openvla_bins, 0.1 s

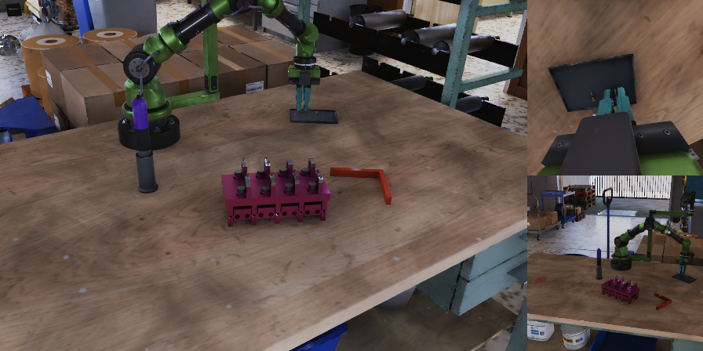R 122 -219 1608, -2 91 41, -100 -2 0, 11. Camera 631, 2 -87 -49

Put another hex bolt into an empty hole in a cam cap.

128 128 128 128 128 128 30
